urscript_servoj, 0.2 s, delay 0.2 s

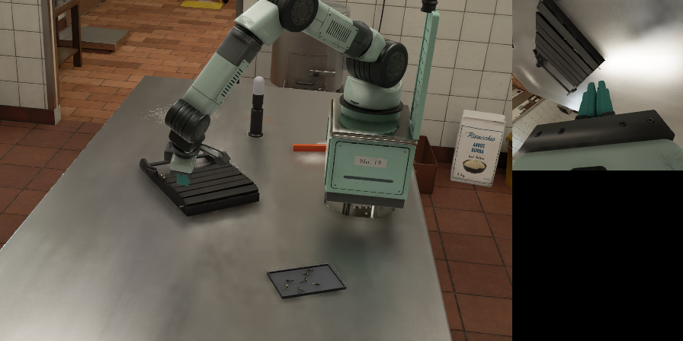R joints -48 56 -8 86 -25 57 60, 432 231 131, 12 -51 -85, 4 86 -51, 6. Camera 143 1740 874, 7 -90 -42, -99 -11 6
servoj([-0.8403, 0.9808, -0.1435, 1.5067, -0.4321, 0.9877, 1.0464])
rq_move(238)

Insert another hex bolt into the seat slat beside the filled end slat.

servoj([-0.7075, 0.9678, -0.2510, 1.5369, -0.2307, 0.8550, 1.3988])
rq_move(241)
